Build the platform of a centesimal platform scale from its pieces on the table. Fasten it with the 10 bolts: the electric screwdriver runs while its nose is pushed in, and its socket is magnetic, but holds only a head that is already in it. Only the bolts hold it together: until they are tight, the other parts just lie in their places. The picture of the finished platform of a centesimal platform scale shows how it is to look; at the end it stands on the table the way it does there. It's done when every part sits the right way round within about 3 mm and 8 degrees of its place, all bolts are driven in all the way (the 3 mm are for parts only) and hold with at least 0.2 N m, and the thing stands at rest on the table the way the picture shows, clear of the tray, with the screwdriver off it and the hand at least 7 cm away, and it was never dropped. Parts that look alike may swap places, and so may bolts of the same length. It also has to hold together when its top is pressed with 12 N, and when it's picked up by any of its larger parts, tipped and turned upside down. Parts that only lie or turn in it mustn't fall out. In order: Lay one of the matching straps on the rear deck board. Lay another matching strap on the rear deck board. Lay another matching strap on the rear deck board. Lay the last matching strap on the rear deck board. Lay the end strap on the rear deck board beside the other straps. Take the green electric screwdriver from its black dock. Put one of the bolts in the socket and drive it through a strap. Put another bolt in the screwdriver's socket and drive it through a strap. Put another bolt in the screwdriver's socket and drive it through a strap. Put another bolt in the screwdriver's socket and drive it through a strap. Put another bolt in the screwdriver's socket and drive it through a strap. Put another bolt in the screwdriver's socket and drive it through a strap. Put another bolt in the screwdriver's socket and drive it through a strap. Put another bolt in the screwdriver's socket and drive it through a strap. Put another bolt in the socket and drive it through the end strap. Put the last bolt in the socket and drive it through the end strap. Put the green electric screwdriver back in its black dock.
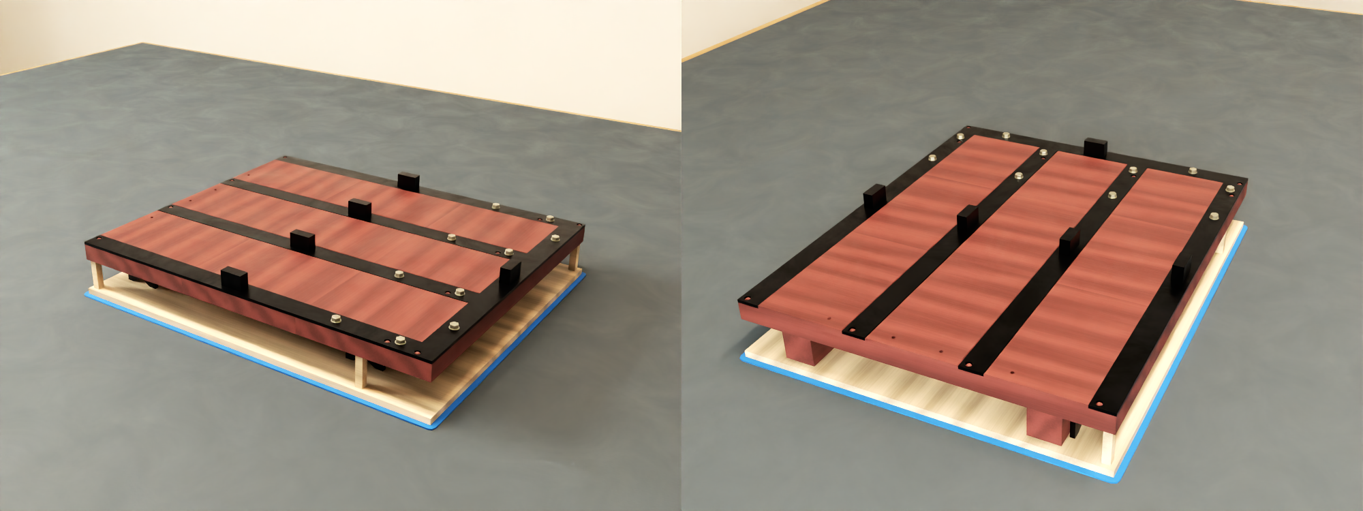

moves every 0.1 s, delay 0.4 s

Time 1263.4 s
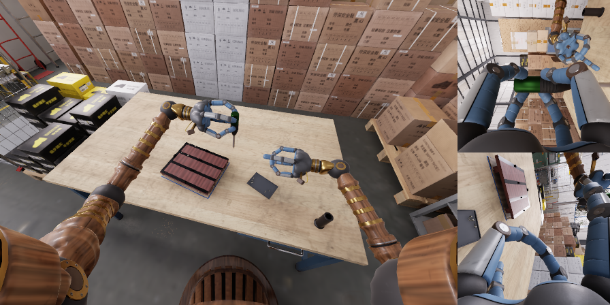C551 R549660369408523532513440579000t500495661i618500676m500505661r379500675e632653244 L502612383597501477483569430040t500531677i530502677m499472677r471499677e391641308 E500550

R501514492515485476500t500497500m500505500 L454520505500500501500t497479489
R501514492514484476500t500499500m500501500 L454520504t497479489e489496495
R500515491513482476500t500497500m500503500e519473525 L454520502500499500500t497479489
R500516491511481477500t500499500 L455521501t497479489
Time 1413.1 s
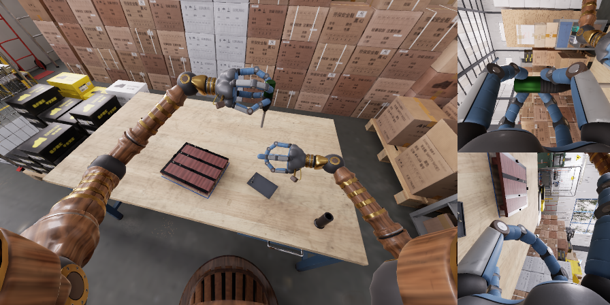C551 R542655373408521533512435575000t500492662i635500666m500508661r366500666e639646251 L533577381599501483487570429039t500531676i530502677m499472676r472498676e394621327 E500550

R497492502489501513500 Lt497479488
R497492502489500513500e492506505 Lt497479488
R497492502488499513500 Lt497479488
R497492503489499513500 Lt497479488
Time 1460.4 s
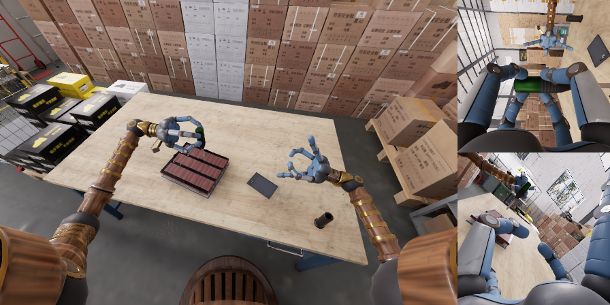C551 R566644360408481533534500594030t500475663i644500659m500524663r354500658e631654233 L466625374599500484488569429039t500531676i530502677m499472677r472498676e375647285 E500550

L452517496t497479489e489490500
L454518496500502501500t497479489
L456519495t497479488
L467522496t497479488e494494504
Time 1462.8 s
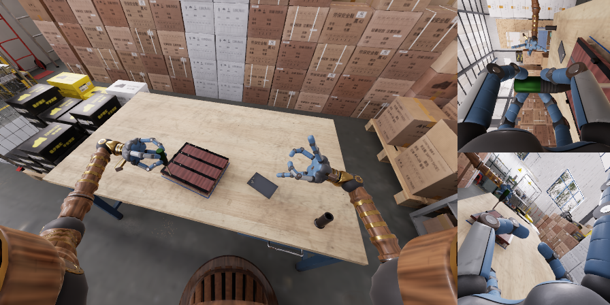C551 R566644361408481533534500594030t500475663i644500660m500524663r354500658e631654233 L419653371598501482486569429039t500531676i530502677m499472677r472498676e369643281 E500550

Lt497479488
Lt497479488
Lt497479488
Lt497479489
Lt497479489
Lt497479489
Lt497479488
Lt497479488
Lt497479488
Lt497479488
Lt497479489
Lt497479489
Lt497479489
Lt497479488
Lt497479488
Lt497479488
Lt497479488
Lt497479489
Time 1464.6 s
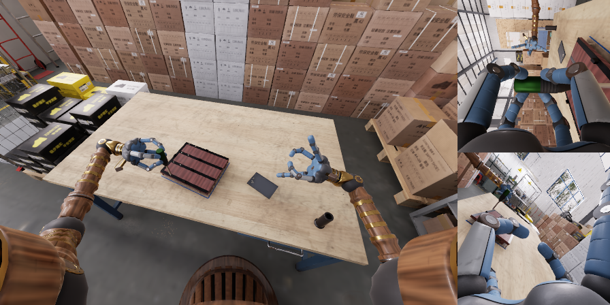C551 R566644361408481533534500594030t500475663i644500660m500524663r354500658e631654233 L419653371598501482486569429039t500531676i530502677m499472677r472498676e369643281 E500550

Lt497479489
Lt497479489
Lt497479488
Lt497479488
Lt497479488
Lt497479488
Lt497479489
Lt497479489
Lt497479489
Lt497479488
Lt497479488
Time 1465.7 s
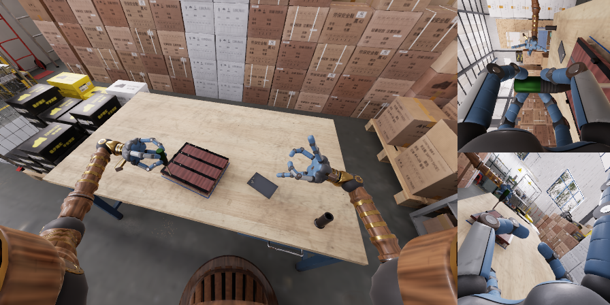C551 R566644361408481533534500594030t500475663i644500660m500524663r354500658e631654233 L419653371598501482486569429039t500531676i530502677m499472677r472498676e369643281 E500550

Lt497479488
Lt497479488
Lt497479489
Lt497479489
Lt497479489
Lt497479488
Lt497479488
Lt497479488
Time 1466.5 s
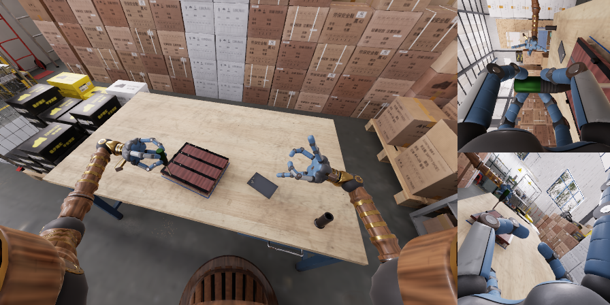C551 R566644361408481533534500594030t500475663i644500660m500524663r354500658e631654233 L419653371598501482486569429039t500531676i530502677m499472677r472498676e369643281 E500550

Lt497479488
Lt497479489
Lt497479489
Lt497479489
L501500499t497479488
L502502500t497479488
L501502500t497479488
Lt497479488
L500500498t497479489
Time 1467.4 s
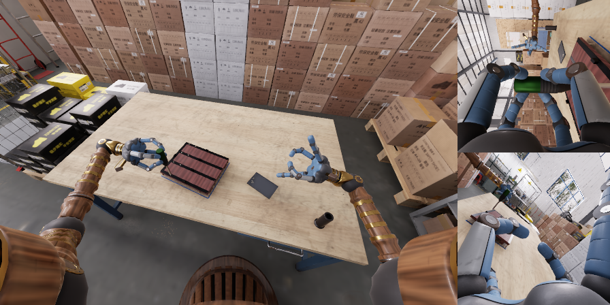C551 R566644361408481533534500594030t500475663i644500660m500524663r354500658e631654233 L419654371598501482486569429039t500531676i530502677m499472677r472498676e369643281 E500550

L500500497t497479489
Lt497479489
L501498499t497479488
L500498500t497479488e498496504
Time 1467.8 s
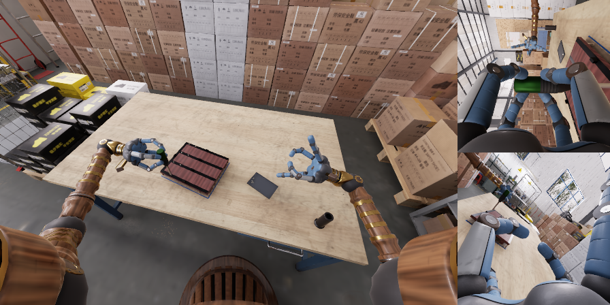C551 R566644361408481533534500594030t500475663i644500660m500524663r354500658e631654233 L419655371598501482486569429039t500531676i530502677m499472677r472498676e369643281 E500550

L499499500t497479488
L499499498t497479488
L501499497t497479489
L501499499t497479489
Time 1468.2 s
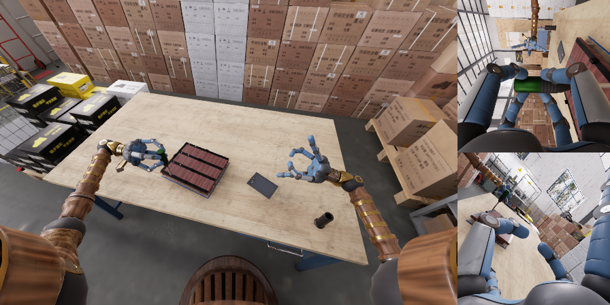C551 R566644361408481533534500594030t500475663i644500660m500524663r354500658e631654233 L420655371598501482487569429039t500531676i530502677m499472677r472498676e369644281 E500550

L501499501t497479489
L500499500t497479488
L499499497t497479488
L500499497t497479488
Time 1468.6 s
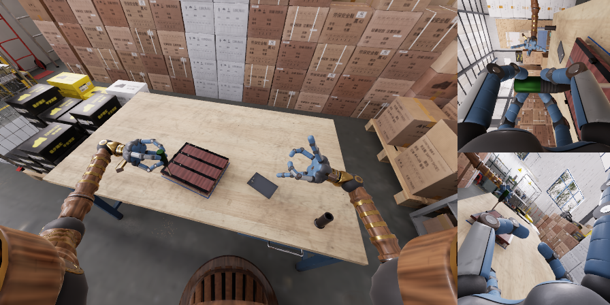C551 R566644361408481533534500594030t500475663i644500660m500524663r354500658e631654233 L419655371598501482486569429039t500531676i530502677m499472677r472498676e369643281 E500550

L502499499t497479488
L501499500t497479489
L498499501t497479489
L499499499t497479489
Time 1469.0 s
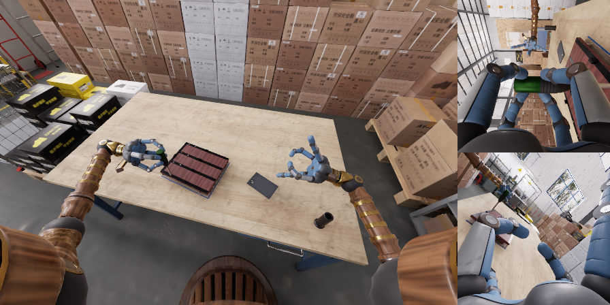C551 R566644361408481533534500594030t500475663i644500660m500524663r354500658e631654233 L419655371598501482487569429039t500531676i530502677m499472677r472498676e369643281 E500550

L501499496t497479488
L502499498t497479488
L502500502t497479488
L500500501t497479488
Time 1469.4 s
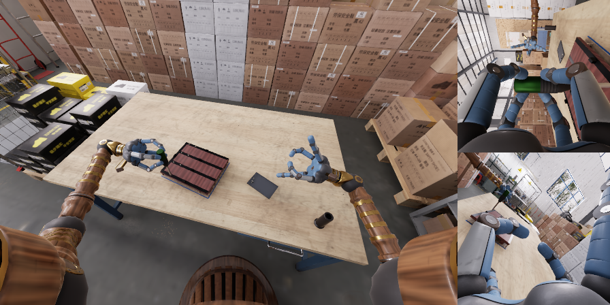C551 R566644361408481533534500594030t500475663i644500660m500524663r354500658e631654233 L419655371598501482486569429039t500531676i530502677m499472677r472498676e369643281 E500550

L498499498t497479489
L500499497t497479489
L503499497t497479489
L502499498t497479488
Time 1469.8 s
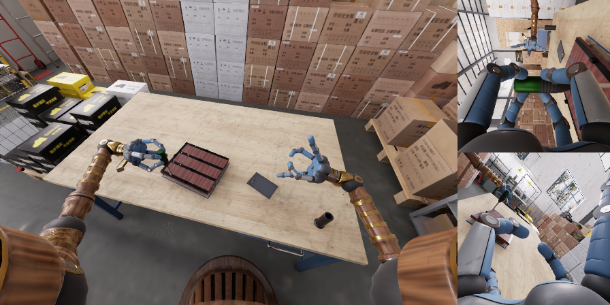C551 R566644361408481533534500594030t500475663i644500660m500524663r354500658e631654233 L420655372598501482486569429039t500531676i530502677m499472677r472498676e369643282 E500550

L499500500t497479488m519531479
Lt497479488
Lt497479489
Lt497479489
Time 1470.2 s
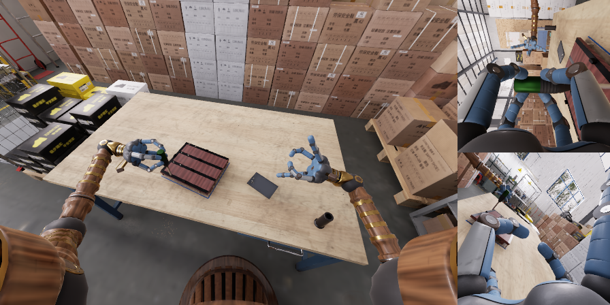C551 R566644361408481533534500594030t500475663i644500660m500524663r354500658e631654233 L420655371598501482486569429039t500531676i530502677m499472677r472498676e369644281 E500550

Lt497479489
Lt497479489
Lt497479488
Lt497479488
Lt497479488
Lt497479488
Lt497479488
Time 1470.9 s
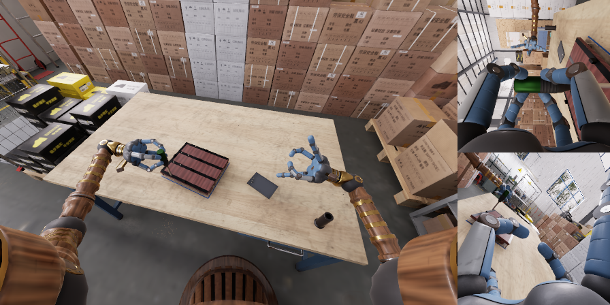C551 R566644361408481533534500594030t500475663i644500660m500524663r354500658e631654233 L419655371598501482487569429039t500531676i530502677m499472677r472498676e369643281 E500550

Lt497479488
Lt497479488
Lt497479488
Lt497479488
Lt497479488
Lt497479488
Lt497479488
Lt497479488
Lt497479488
Lt497479488
Lt497479488
Lt497479488
Lt497479488
Lt497479488
Lt497479488
Lt497479488
Lt497479488
Lt497479488
Lt497479489
Lt497479489
Lt497479488
Lt497479488
Lt497479488
Lt497479488
Lt497479489
Lt497479489
Lt497479488
Lt497479488
Lt497479488
Lt497479489
Lt497479489
Lt497479489
Lt497479488
Lt497479488
Lt497479488
Lt497479489
Lt497479489
Lt497479489
Lt497479488
Lt497479488
Lt497479488
Lt497479489
L500498499t497479489
L500496499t497479489
L500494499t497479488
L500494498t497479488
Lt497479488e498496502
Lt497479488
R500500499 Lt497479489
Lt497479489
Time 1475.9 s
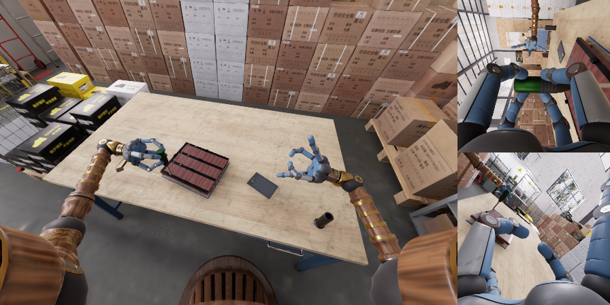C551 R566644361408481533534500594030t500475663i644500660m500524663r354500658e631654233 L419654371598501482486569429039t500531676i530502677m499472677r472498676e369643281 E500550

Lt497479489
Lt497479488
Lt497479488
Lt497479488
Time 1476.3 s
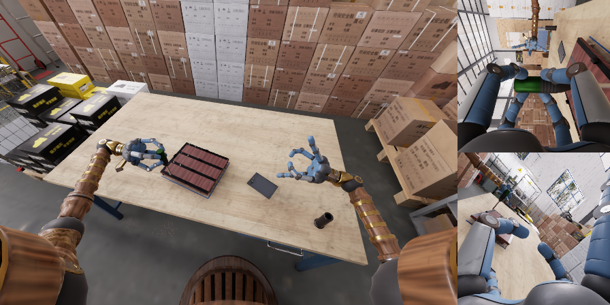C551 R566645361408481533534500594030t500475663i644500660m500524663r354500658e631654233 L419654371598501482486569429039t500531676i530502677m499472677r472498676e368643281 E500550

Lt497479488
Lt497479489
Lt497479489
Lt497479489
Lt497479488
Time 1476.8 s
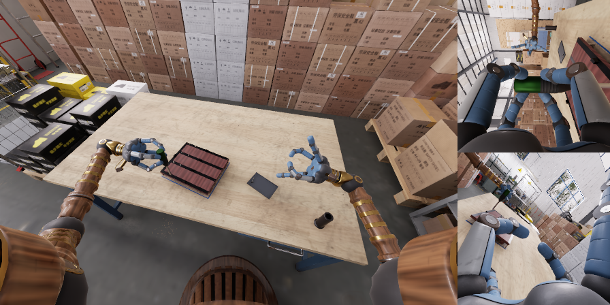C551 R566645361408481533534500594030t500475663i644500660m500524663r354500658e631654233 L419654371598501482486569429039t500531676i530502677m499472677r472498676e368643281 E500550

Lt497479488
Lt497479488
Lt497479488
Lt497479489
Lt497479489
Lt497479489
Lt497479488
Lt497479488
Lt497479488
Lt497479488
Lt497479489
Lt497479489
Lt497479489
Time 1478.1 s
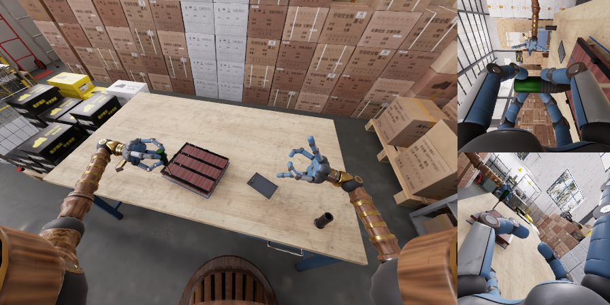C551 R566645361408481533534500594030t500475663i644500660m500524663r354500658e631654233 L419654371598501482486569429039t500531676i530502677m499472677r472498676e368643281 E500550

Lt497479488
Lt497479488
Lt497479488
Lt497479489
Lt497479489
Lt497479489
Lt497479488
Lt497479488
Lt497479488
Lt497479488
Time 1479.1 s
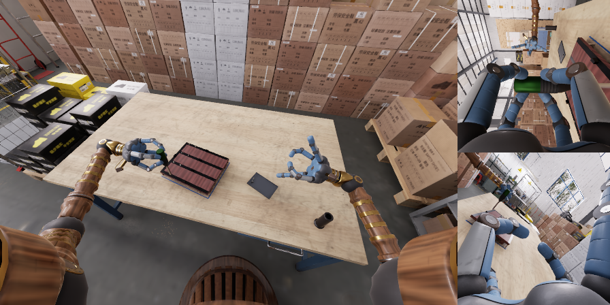C551 R566645361408481533534500594030t500475663i644500660m500524663r354500658e631654233 L419654371598501482486569429039t500531676i530502677m499472677r472498676e368643281 E500550

Lt497479489
Lt497479489
Lt497479489
Lt497479488
Lt497479488
Lt497479488
Lt497479489
